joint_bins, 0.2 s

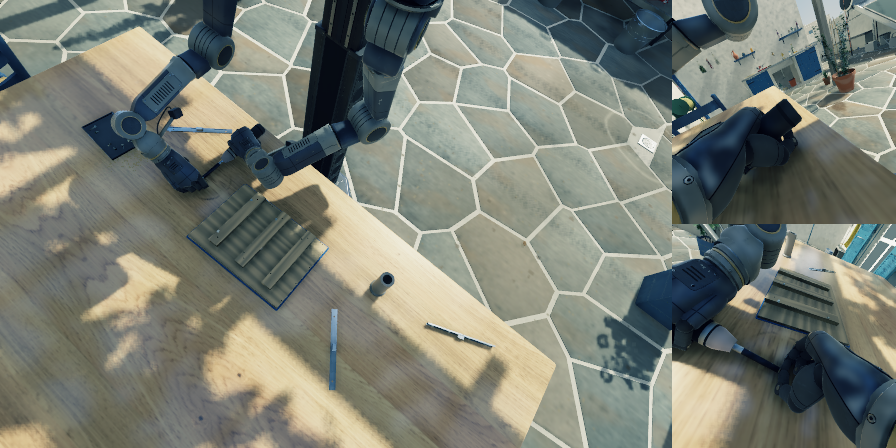R joints 8 23 -16 54 47 -87 -78, 405 -73 -4, -32 5 -95, 11 99 2, 0, tips 18 39 106, 19 52 108, 7 44 67, -10 41 60, -21 40 55. L joints 15 -3 -39 69 66 -76 -94, 209 -85 -8, -32 -39 -86, 10 89 -44, 0, tips 36 -63 103, 20 -36 71, 6 -34 71, -9 -30 66, -21 -28 65. Torso joints 659. Base. Camera 665 458 907, -42 -15 -89, -63 76 17

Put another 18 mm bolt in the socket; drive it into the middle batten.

128 128 128 128 128 128 128 1 128 129 127 128 127 128 128 128 127 128 129 127 128 128 127 128 130 127 126 130 128 128 0 128 128 128 128 128 128 127 127 128 128 128 128 128 128 128 128 128 128 128
